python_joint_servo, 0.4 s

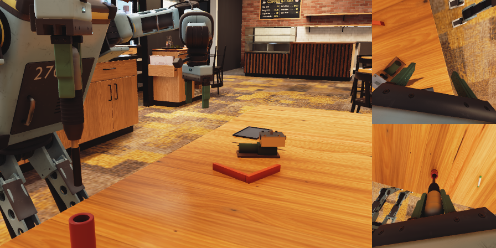R joints 125 52 -81 74 91 -107 -8, 570 -409 296, -1 -1 -100, 51 -86 0, 32. L joints 138 56 -120 121 95 -75 121, 428 269 152, -1 0 -100, -86 50 1, 90. Torso joints 407. Base. Camera 970 -792 369, -47 85 -24, 88 48 -1
right.servo_j([2.183, 0.902, -1.415, 1.294, 1.587, -1.872, -0.132])
right.gripper.move(0.032)
left.servo_j([2.415, 0.984, -2.089, 2.121, 1.651, -1.302, 2.116])
left.gripper.move(0.090)
torso.move(0.407)
base.move(0.000, 0.000, 0.000)

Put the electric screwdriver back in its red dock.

right.servo_j([2.126, 0.919, -1.416, 1.316, 1.568, -1.819, -0.131])
right.gripper.move(0.000)
left.servo_j([2.415, 0.986, -2.089, 2.122, 1.651, -1.302, 2.116])
